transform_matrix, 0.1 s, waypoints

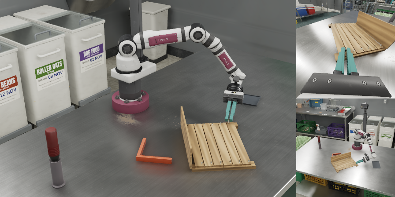R 449 124 40, 39 -84 -36, -91 -42 0, 6. Camera 1293 -1259 952, -61 65 -45, 74 67 -3
matrix: 0.153 -0.906 0.394 0.449 -0.331 -0.423 -0.844 0.124 0.931 -0.001 -0.365 0.040; gripper: 0.006

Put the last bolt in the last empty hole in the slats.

matrix: 0.156 -0.908 0.388 0.449 -0.337 -0.418 -0.844 0.124 0.928 0.001 -0.372 0.035; gripper: 0.000
